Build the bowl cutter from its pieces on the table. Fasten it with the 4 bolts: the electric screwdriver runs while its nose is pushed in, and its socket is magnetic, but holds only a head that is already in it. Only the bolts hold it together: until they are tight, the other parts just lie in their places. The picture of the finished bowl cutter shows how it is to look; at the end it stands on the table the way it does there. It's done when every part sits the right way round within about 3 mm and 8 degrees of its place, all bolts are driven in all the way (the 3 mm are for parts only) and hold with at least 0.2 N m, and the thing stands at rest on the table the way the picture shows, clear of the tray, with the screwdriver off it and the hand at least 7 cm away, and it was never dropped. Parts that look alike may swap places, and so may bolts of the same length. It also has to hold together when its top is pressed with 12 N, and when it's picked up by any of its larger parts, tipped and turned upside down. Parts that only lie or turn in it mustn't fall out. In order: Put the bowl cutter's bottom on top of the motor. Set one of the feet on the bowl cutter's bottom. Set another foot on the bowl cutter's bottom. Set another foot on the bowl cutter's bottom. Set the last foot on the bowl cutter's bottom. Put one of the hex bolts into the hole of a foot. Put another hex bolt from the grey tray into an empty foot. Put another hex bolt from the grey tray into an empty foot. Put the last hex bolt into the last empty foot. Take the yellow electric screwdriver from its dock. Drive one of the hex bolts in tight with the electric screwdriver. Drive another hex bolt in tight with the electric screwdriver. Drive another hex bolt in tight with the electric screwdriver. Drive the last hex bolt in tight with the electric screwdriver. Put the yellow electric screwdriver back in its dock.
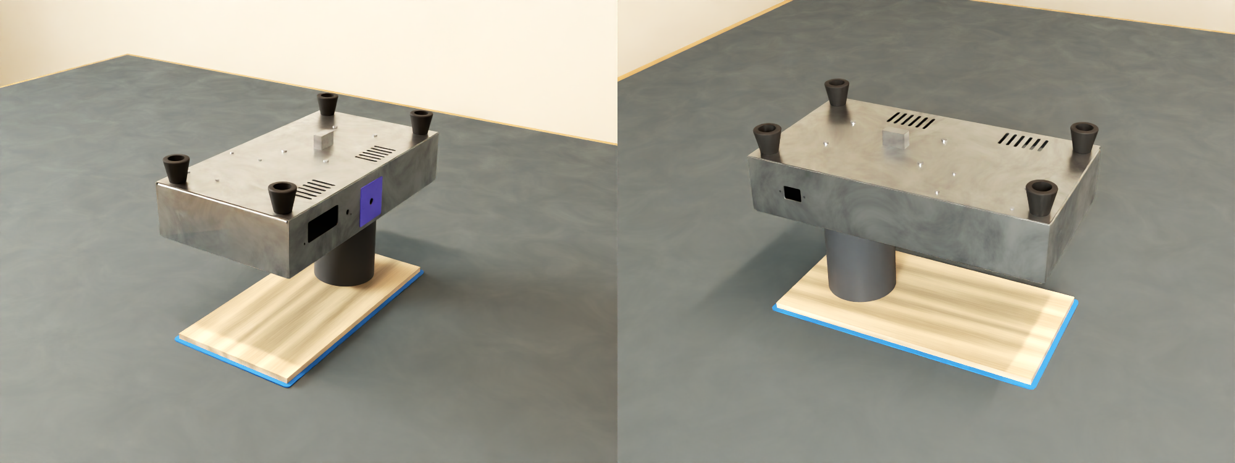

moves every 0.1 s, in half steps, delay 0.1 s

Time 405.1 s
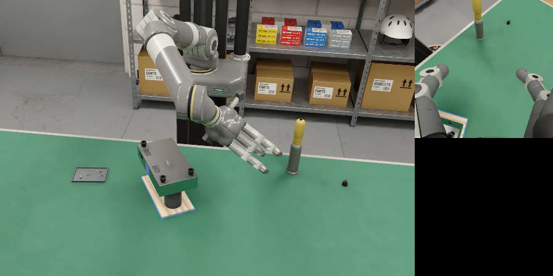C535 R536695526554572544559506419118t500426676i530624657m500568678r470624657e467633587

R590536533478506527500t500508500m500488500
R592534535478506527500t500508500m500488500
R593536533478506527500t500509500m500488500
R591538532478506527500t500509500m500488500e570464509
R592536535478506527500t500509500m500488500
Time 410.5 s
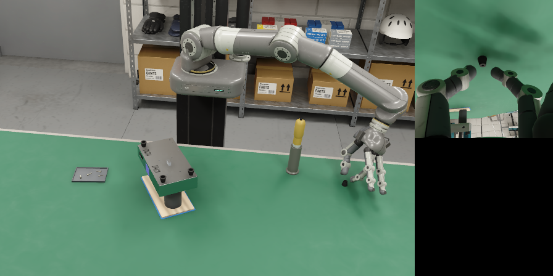C535 R632748558460588474540491409024t500475676i530625657m500522678r470625657e574654611

R492512497
R490516496
R492520495
R495518497
R498514499
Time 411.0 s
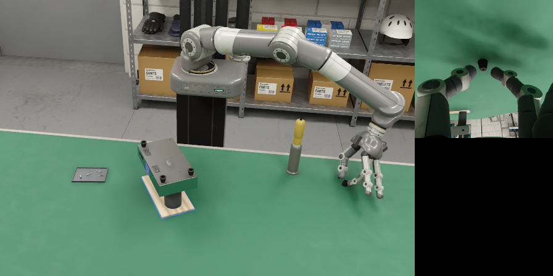C535 R630752558460588474540491409024t500475676i530625657m500522678r470625657e574654610

R500508500
R502504501
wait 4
Rt500503500m500498500
R500504500t500502500i500499501m500496499r500499501
Rt500505499i500496503m500492498r500494505
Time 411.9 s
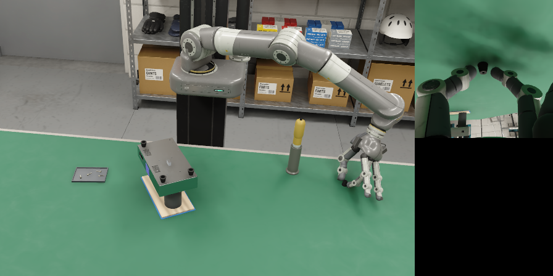C535 R630754558460588474540491409023t500475676i530625657m500522678r470625657e574656610

Rt500507498i500491507m500489496r500493506
Rt500508498i500492506m500490497r500493506
Rt500507498i500492506m500493498r500492506
Rt500506499i500492506m500495499r500492506
Ri500492505m500494498r500492506
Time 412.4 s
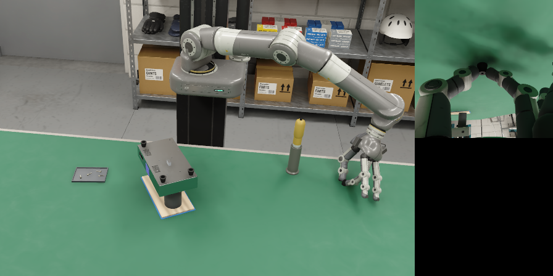C535 R630754558460588474540491409010t500480675i530615665m500513676r470615665e574656610

Rt500506499i500492505r500492505
Ri500492505m500493498r500492505
Rt500506498i500492505
Ri500492505r500494503
Rt500507498i500493504m500492497r500495503
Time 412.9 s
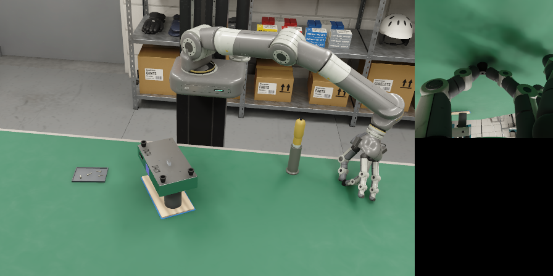C535 R630754558460588474540491409009t500480675i530603673m500513676r470604672e574656610

Rr500495502
Rr500496502
hold
Ri500499500r500496501
Rt500506498r500497501
R498498499502500494500i500499500r500497501
R497494498505498489500i500498500m500493498
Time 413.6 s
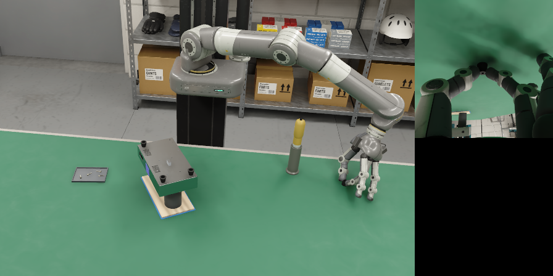C535 R630754558461588474540491409009t500481675i530596676m500513676r470595676e574656610

R495494497508498479500t500505499
R495494497513498468500
R492492497517496461500e406442436
R492492497519496455500
R492494497520496453500m500494497
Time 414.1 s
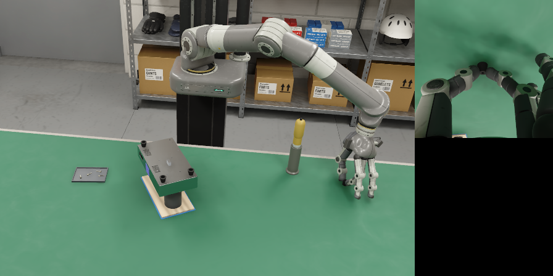C535 R629753557486598483541491409009t500481676i530594676m500513677r470594676e559644599

R490496496523496453500
R492498495523496453500
R490500496522498455500m500493498
R492502497522498455500
R493502496520496453500
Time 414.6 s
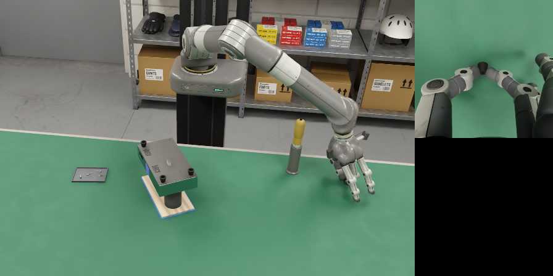C535 R628753557527596502540491409009t500481676i530594676m500513677r470594676e530640583

R492506495517496461500
R495506497515498469500
R498506499509498478500
R497504498506500487500t500504499m500495498
Rt500501500m500498500
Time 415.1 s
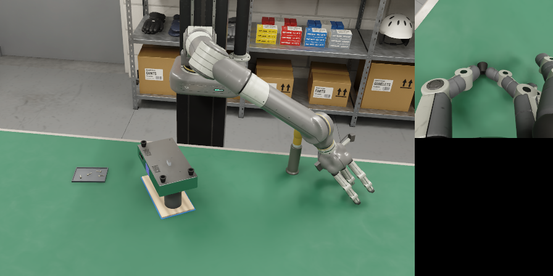C535 R628754557553584514540490409009t500481676i530594676m500513677r470594676e507653574

R500502500501500498500t500499500m500501500
Rt500498500m500502500
Rt500496500m500504500
Rm500503500
Ri500504498m500503500r500504498
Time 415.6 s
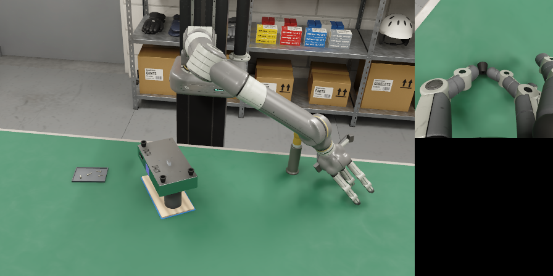C535 R628755557554583515540490409014t500479676i530594676m500516677r470594676e506655573

Rt500498500
Rt500494500i500508496m500505500r500508496
Rt500493500i500514493m500506501r500517491
Rt500493500i500520488r500520488
Rt500494500r500517488
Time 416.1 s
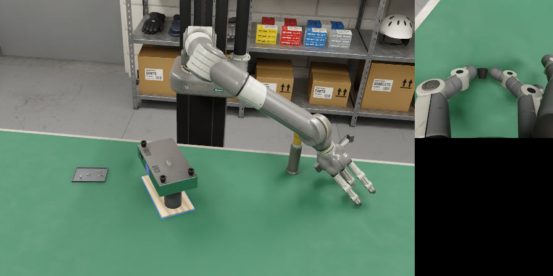C535 R628754557554583515540490409025t500474676i530606670m500522678r470608670e506655573

R499498502i500513491m500502500r500511491
R499488502499500502500i500509493r500508494
R502478501497500508500t500500501i500506495r500505496e513476506
R503476502489502524500t500503500
R506478502483504539500t500504500i500504496r500501499
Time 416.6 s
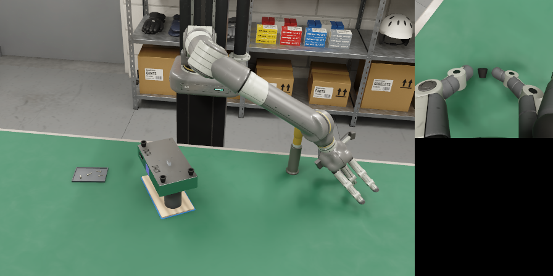C535 R627752557550585513540491409032t500469676i530621660m500524678r470624658e507653574

R510476504480504547500
R506476502480504547500
R504478500480504542500
R504482500482504536500
R503486502487502525500
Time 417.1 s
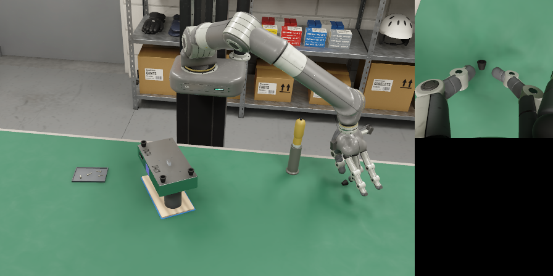C535 R628746557514599496540491409028t500473676i530621660m500524678r470624657e533635587

R502492501492500516500
hold
hold
hold
hold
hold
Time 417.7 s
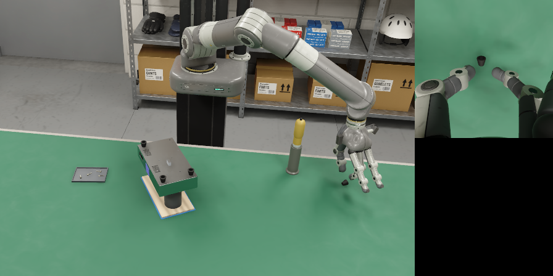C535 R628744557504600491540491409028t500473676i530621660m500524678r470624657e542634592

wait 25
Rt500495502m500506502
Rt500477507m500524506
Rt500457506m500546505
Rt500444499m500551499
Rt500451494m500544494
Rt500470493
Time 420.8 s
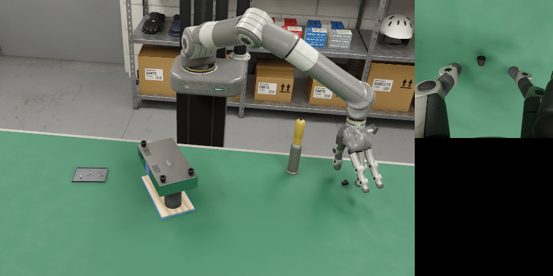C535 R628744557504600491540491409104t500438683i530621660m500565684r470624657e542634592

hold
Rt500495498
hold
hold
hold
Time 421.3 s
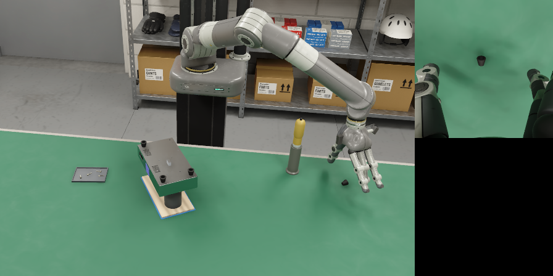C535 R628744557504600491540491409152t500408676i530621660m500590678r470624657e542634592

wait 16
R500498500t500504500i500503497m500496500
R500490500499500502500t500512500m500488500e497502501
R500478500m500488500
R500462500499502502500t500510499m500489499
R501444503498502503500t500508499m500489499
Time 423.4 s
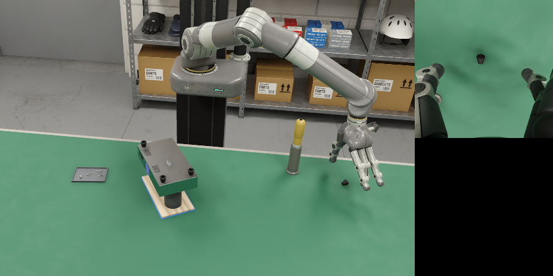C535 R628741557503600491540490409137t500418677i530621661m500578678r470624657e542633592

R501422503497500505500t500507500m500489500
R500406500496500507500t500506500m500488500
R500400500496500507500t500507499m500487500
R501400503496500507500t500508499m500488500
R502400504496502507500t500508499m500488500e507470530
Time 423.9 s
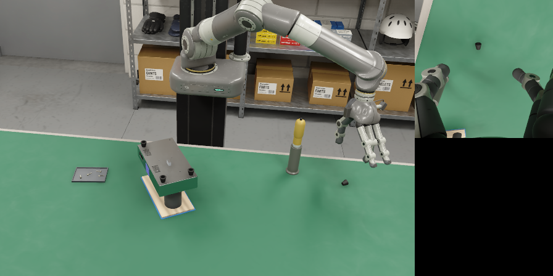C535 R628717557499599487540489409109t500428676i530620661m500560678r470624657e542623599

R505400503495502508500t500509500m500488499
R503402502495500508500t500509500m500488495
R503402502496500507500t500510500m500488489
R502402501496502507500t500510500m500486484
R503408502495502508500t500510500m500488487
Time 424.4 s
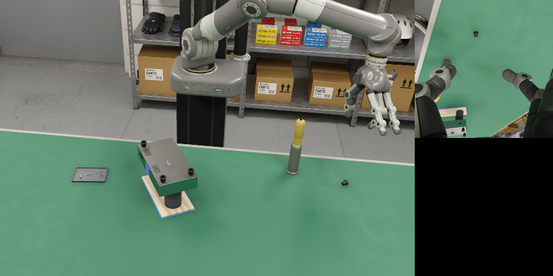C535 R629690557493598482540487409077t500440676i530620661m500541670r470624657e544615608

R507444507493500507500t500510500m500489493
R508492510494500506500t500512493m500490498
R506546506496502507500t500512488m500489499e513514494
R505586503495502508500t500512484m500494499
R502602504495500508500t500512487m500495500
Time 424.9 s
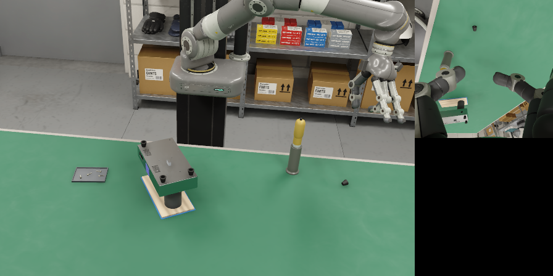C535 R630686559487597478540485409042t500458668i530620661m500523660r470624657e549615613

R502600504494500506500t500509492m500498500
R502596504495500504500t500507497e513530482
R503598502495500504500t500506500
R502600501495500504500t500505501
R501600503494500506500t500507501
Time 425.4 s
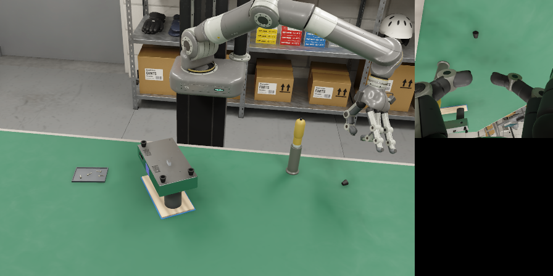C535 R631714559481594473540483410027t500470657i530620661m500521660r470624657e554623608

R500598500494500506500
R498598499495500504500t500501500m500498500e522550483
R498592499496500502500t500502498i500502498m500493497r500496503
R497584498t500505497i500498502m500489495r500493506
R497568498t500506497i500494505m500490495r500492506
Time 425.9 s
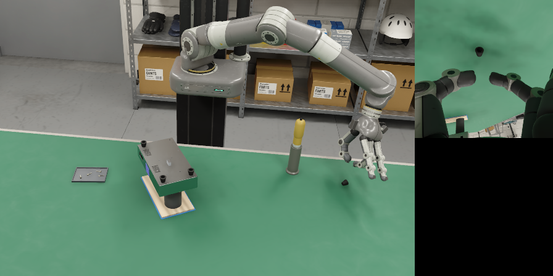C535 R631741559476592470541481411018t500476657i530620661m500517659r470622659e561636605

R495552497t500501501i500505496m500506502r500504497
R498534496i500505495m500509504r500506495
R499518497i500505496
R498508499i500505496
hold
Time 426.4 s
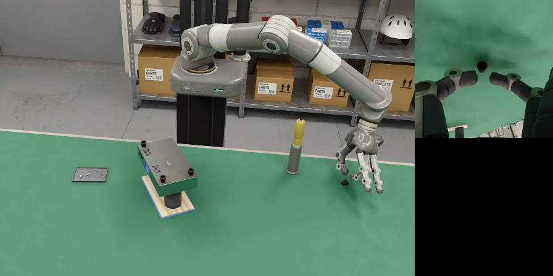C535 R631752559477592469541481411019t500478658i530619662m500520660r470624657e563643603

Ri500504496
Ri500502498
hold
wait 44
R498502499
R497504498
